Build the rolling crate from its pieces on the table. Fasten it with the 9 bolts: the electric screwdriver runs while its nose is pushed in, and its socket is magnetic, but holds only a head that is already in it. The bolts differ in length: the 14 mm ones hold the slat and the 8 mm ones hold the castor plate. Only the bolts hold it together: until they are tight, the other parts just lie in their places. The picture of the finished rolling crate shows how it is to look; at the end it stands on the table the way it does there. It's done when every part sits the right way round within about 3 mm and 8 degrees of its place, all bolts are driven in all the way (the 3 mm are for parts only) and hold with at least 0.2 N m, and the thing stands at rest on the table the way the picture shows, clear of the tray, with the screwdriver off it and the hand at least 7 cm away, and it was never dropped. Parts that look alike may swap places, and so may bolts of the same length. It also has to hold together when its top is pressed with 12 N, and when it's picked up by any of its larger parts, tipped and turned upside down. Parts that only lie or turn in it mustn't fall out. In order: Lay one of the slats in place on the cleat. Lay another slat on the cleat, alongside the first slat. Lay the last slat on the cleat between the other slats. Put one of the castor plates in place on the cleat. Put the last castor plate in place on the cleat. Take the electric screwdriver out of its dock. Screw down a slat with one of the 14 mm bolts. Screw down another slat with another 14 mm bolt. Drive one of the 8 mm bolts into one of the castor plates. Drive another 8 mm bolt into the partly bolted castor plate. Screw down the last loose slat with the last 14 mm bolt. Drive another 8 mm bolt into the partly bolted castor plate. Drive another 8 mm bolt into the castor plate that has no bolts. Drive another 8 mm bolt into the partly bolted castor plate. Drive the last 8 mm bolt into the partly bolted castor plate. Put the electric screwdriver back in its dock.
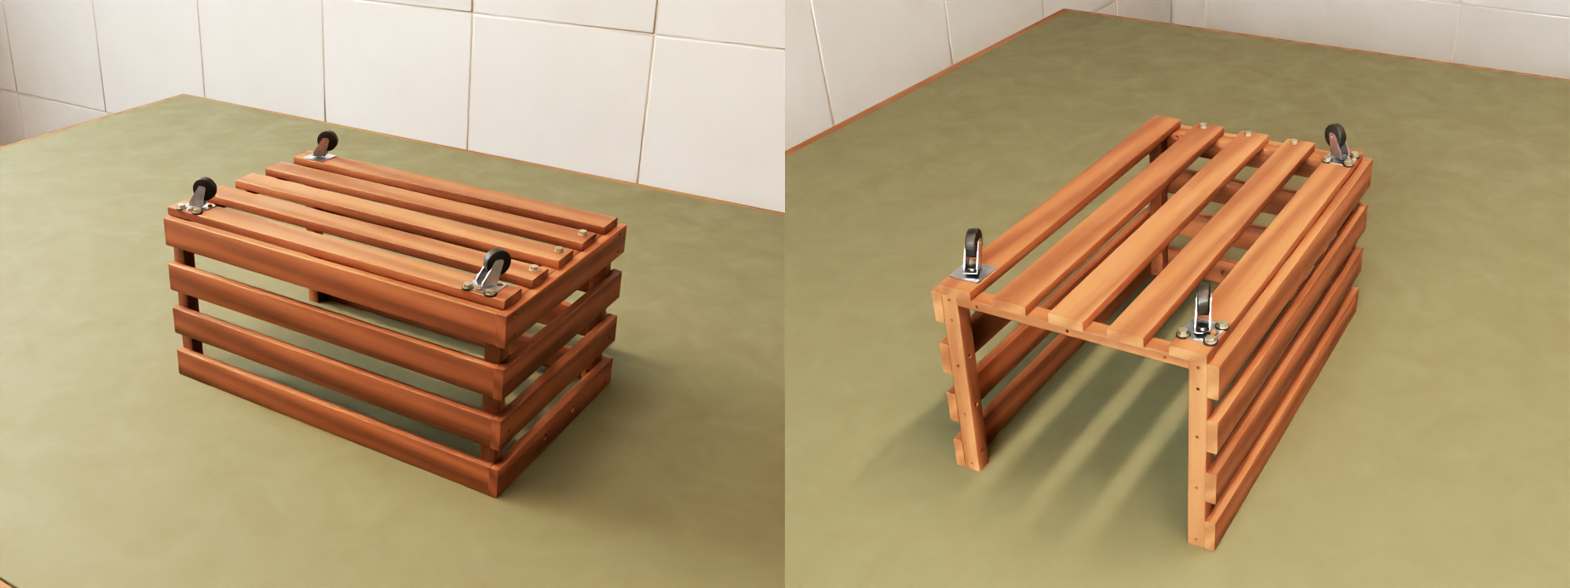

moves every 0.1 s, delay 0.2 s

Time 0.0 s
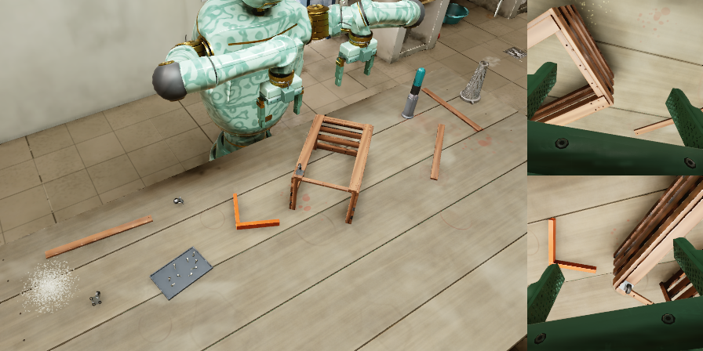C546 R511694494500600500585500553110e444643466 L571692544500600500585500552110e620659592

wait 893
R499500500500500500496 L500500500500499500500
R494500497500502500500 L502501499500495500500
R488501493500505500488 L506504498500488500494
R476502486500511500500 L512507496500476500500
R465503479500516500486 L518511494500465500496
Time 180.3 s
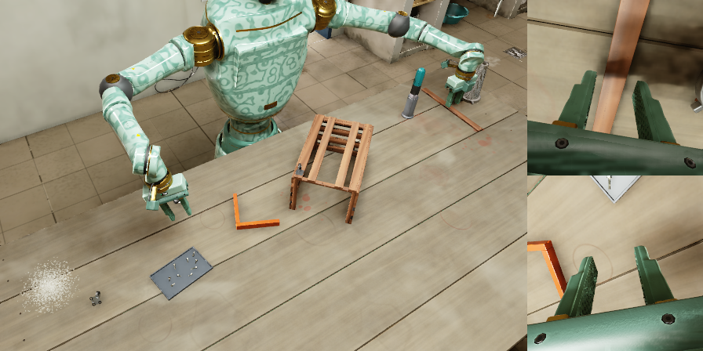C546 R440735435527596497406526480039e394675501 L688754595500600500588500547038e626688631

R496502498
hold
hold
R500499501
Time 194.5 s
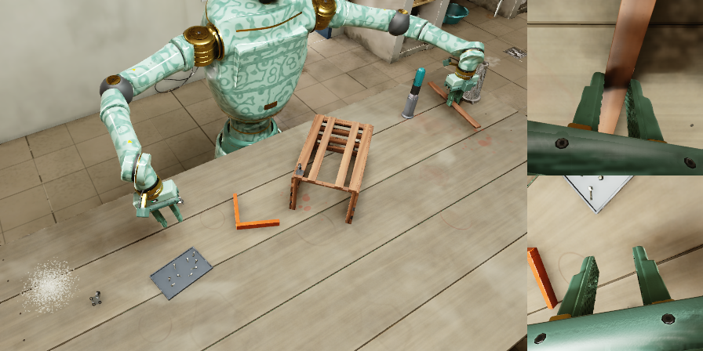C546 R435738433528596497406527479036e394676501 L684749589500600500597500526023e626686632

L475483459500547500500
L476483461500547500500
L476484463500547500500
L475484465500547500500
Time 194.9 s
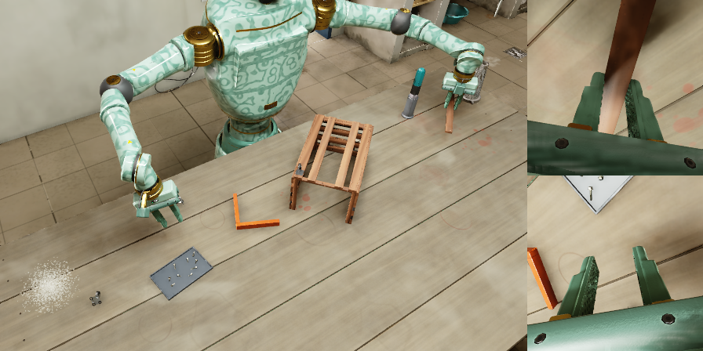C546 R435738433528596497406527479036e394676501 L674742573500600500591500459023e627683627

L472484467500547500500
L470484471500547501500
L469484474500547501500
L467485477500547501500
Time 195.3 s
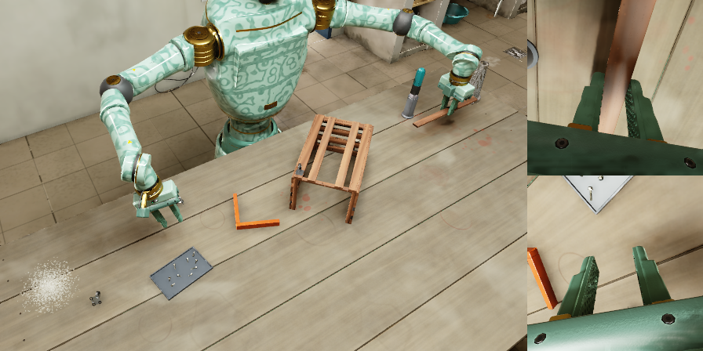C546 R435738433528596497406527479036e394676501 L664735558500600501544500410023e627680621

L465485480500547500500
L464484484500547500500
L462483488500547501500
L459483492500547501500
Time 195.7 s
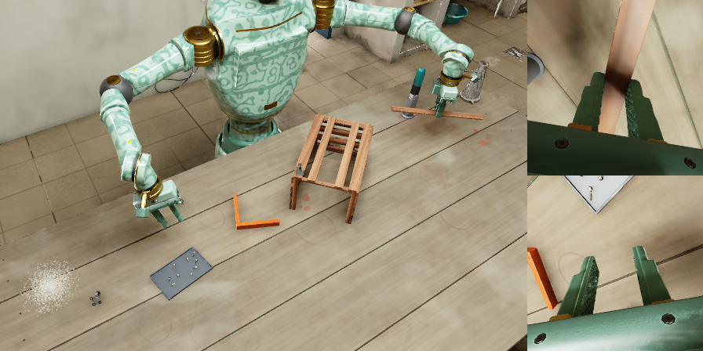C546 R435738433528596497406527479036e394676501 L650729548500600501476501403023e627677616

L456483495500547501500
L455483497500547501500
L454483498500547501500
L454484499500545501500
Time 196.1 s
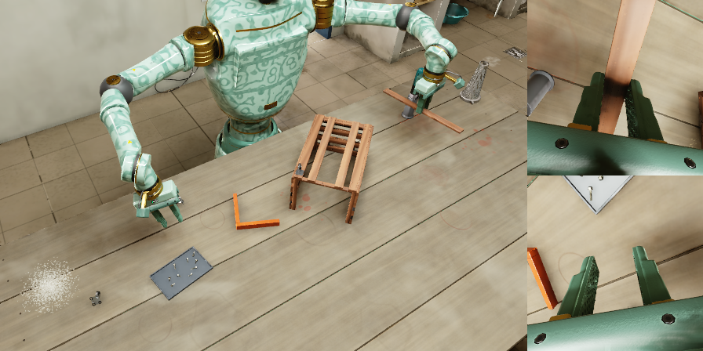C546 R435738433528596497406527479036e394676501 L633722544501600501420501441023e627672616

L457485499500541501500
L464488500500535501500
L474491501500526501500
L483494500500516500500
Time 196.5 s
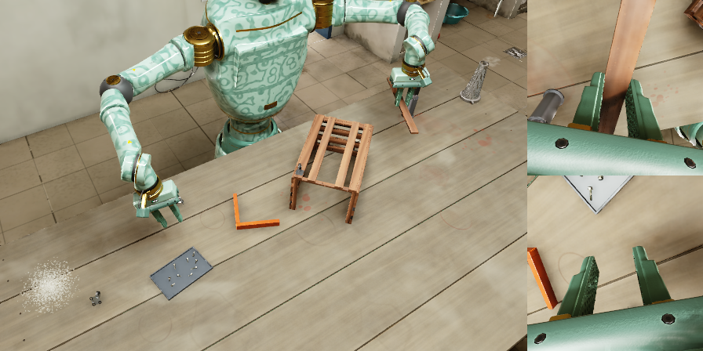C546 R435738433528596497406527479036e394676501 L614716543501600500400501503023e627668614

L491496500500509500500
L496498500
hold
hold
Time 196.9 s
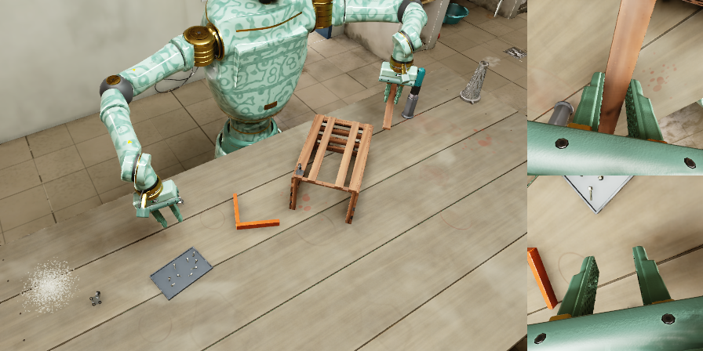C546 R435738433528596497406527479036e394676501 L606713543501600500405500530023e627666612

hold
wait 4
B501494500
B504483500
B507471500
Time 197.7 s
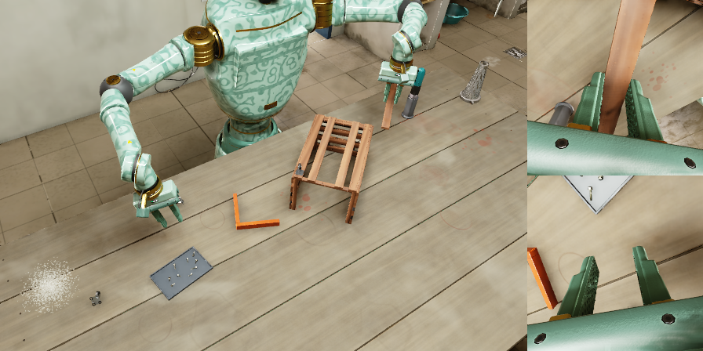C546 R435738433528596497406527479036e394676501 L606713543500600500405500531023e627666612

B509461500
B510452500
B512444501
B514439501
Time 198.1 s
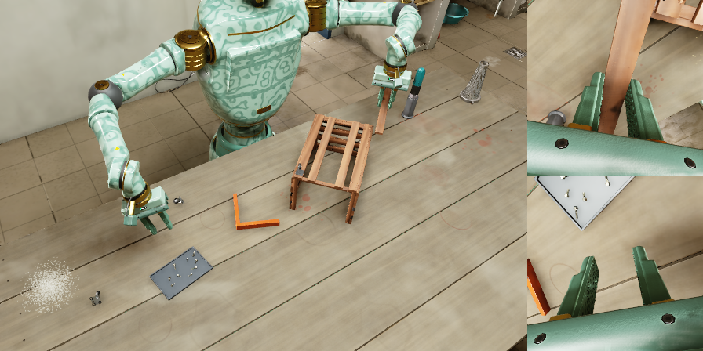C546 R427738425528596497406527479036e386676493 L598713535500600500405500531023e618666604

B515436500
B515434500
B514437500
B513442500
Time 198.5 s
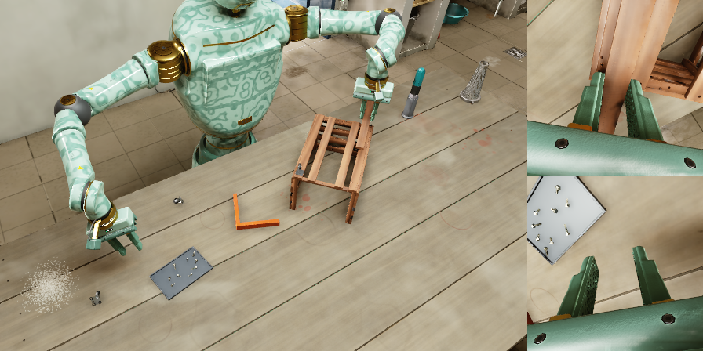C546 R409738407528596497406527479036e368676475 L580713517500600500405500531023e600666586

B511449500
B509458501
B507468500
B504480500
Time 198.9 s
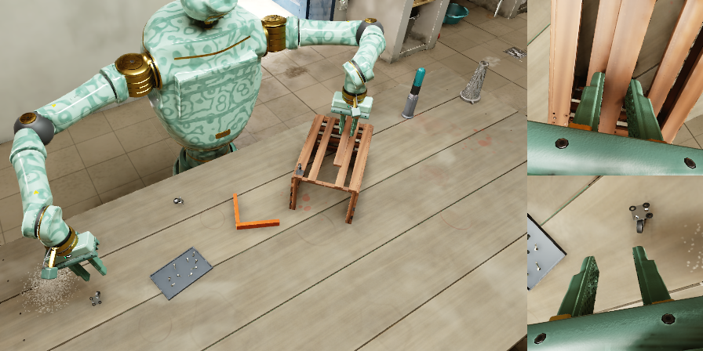C546 R391739389528596497406527479036e350676457 L562713499500600500405500531023e582666568

hold
hold
hold
hold
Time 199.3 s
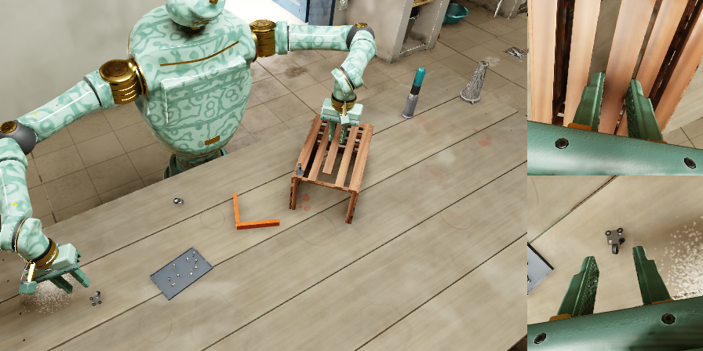C546 R384739382528596497406527479036e343676451 L555713493501600501405500530023e575666562

hold
hold
hold
hold
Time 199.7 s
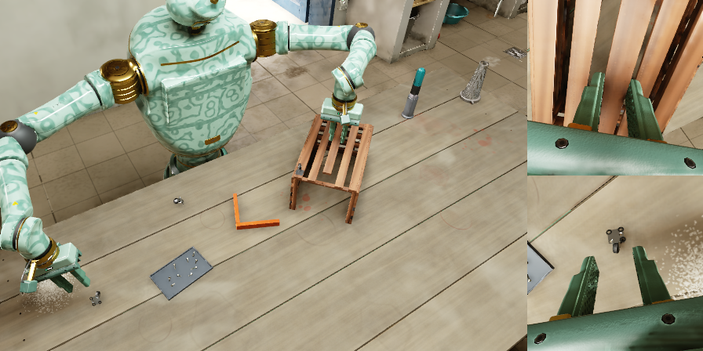C546 R384738382528596497406527479036e343676451 L555713493500600500405500530023e575666562

hold
hold
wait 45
L500502500
L500506500
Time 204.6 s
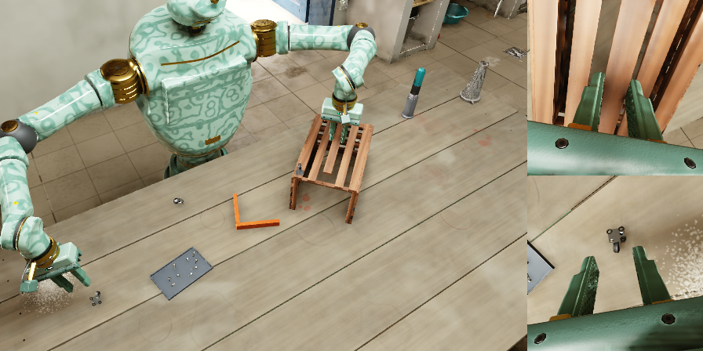C546 R385738383528596497406527479036e343676451 L555713493500600500405500530023e575666562

L499511500
L499516500
L500516500500501500500
L500511500
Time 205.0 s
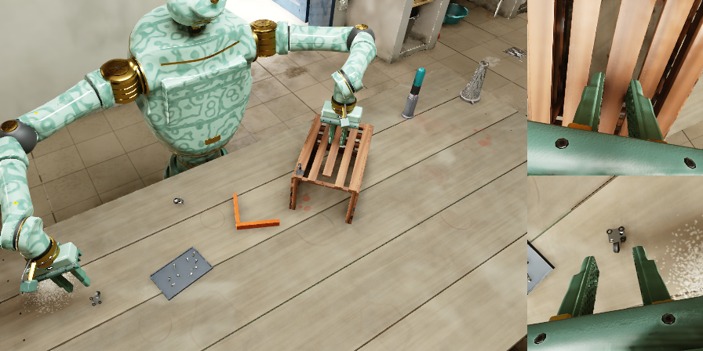C546 R385738383528596497406527479036e343676451 L555716493500600500405500530023e576667562

L500505501
hold
hold
L500500500
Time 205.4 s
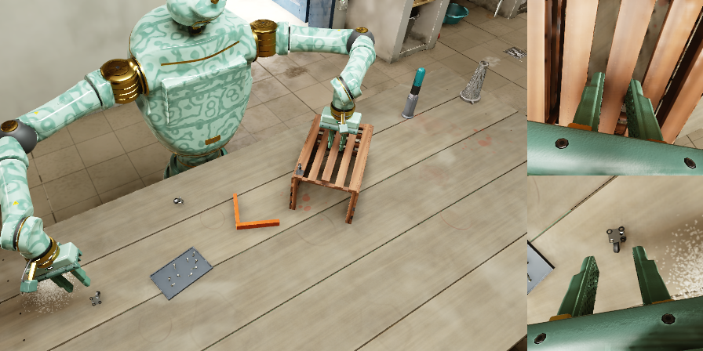C546 R385738383528596497406527479036e343676451 L555721493500600500405500531023e576670562

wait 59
L499501499
L499502498499499499500
L499503499499499498500
L499503500
L499502501
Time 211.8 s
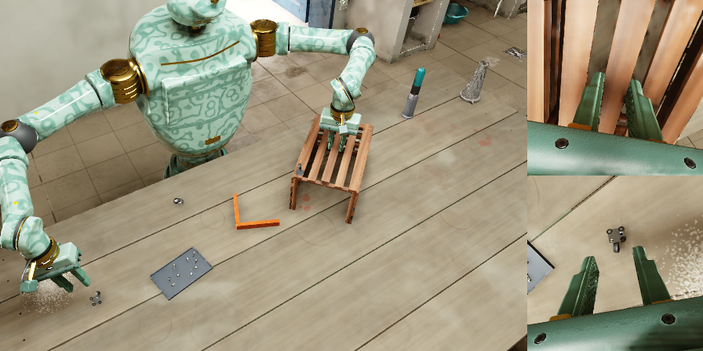C546 R385738383528596497406527479036e343676451 L555721492501600500405501531023e576670562

L500502500
L500502500
L500502500
L500501501
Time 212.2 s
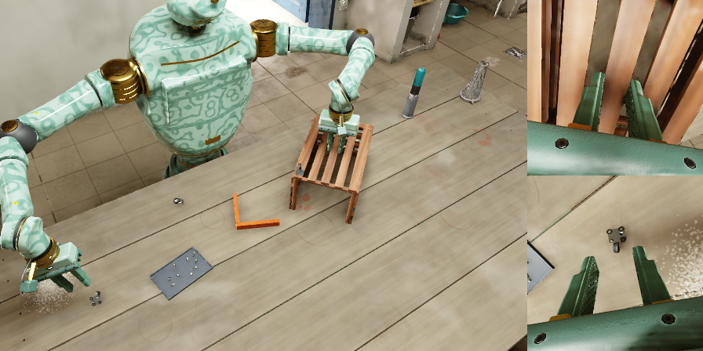C546 R385738383528596497406527479036e343676451 L555723492502600500405502530023e576671562

L500502500
hold
hold
hold
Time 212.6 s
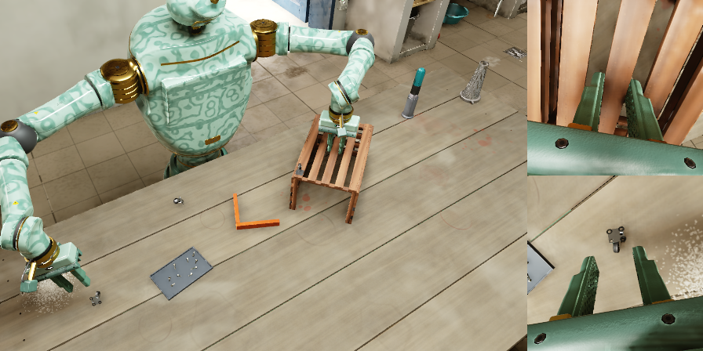C546 R385738383528596497406527479036e343676451 L555723492502600500405502531023e576671561

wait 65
L500501500500500500514
R500500500501500500500 L500501500500500500507
R500500498504501501500
R501505498506501501500
R503513498508501501500
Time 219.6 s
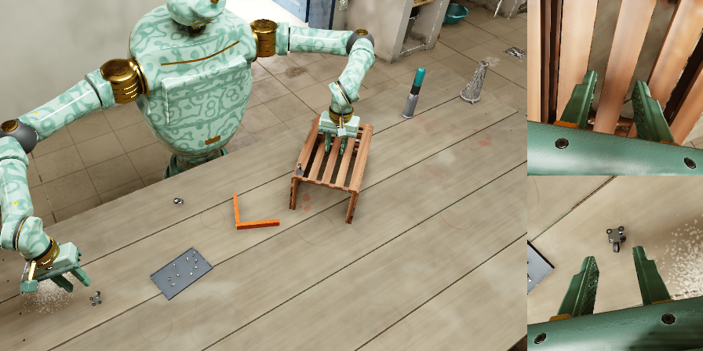C546 R385738383528596497406527479036e343676451 L555724492502600500405502531030e576671561

R505520499507501501500 L499496501
R506521500 L499491501
R505517501 L499482506500499500505
R503511502 L500472514500497500500
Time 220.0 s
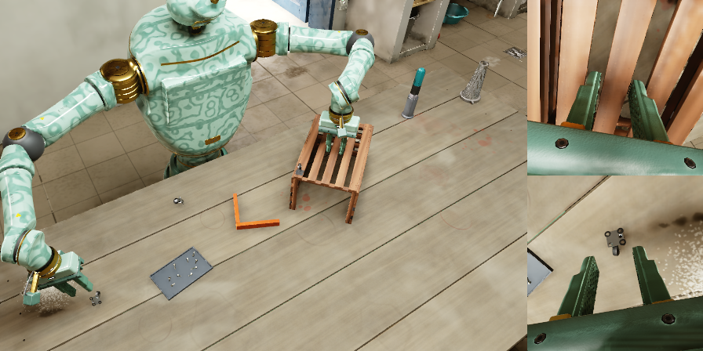C546 R386743382527596507405527484036e350679446 L555723492502600500405502531030e576671561

R502505502 L501469525500494501500
L503471536500491501503
L504475541501489501500
L503476541501489501500
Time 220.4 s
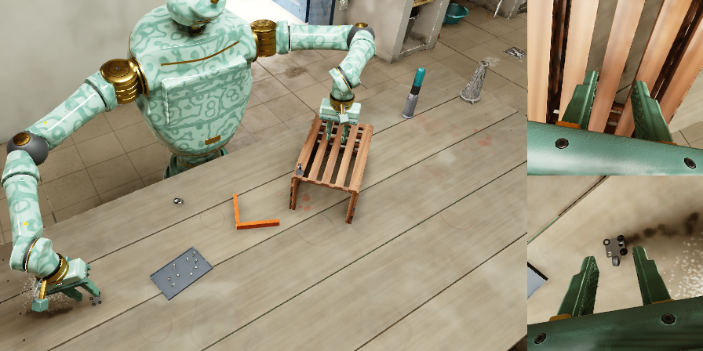C546 R387749382526596507405527484036e351680445 L555713498502600499404502526035e576667567

L502479537501490501500
L501483530501492501500
L500488522501494501500
L500492514501496500505
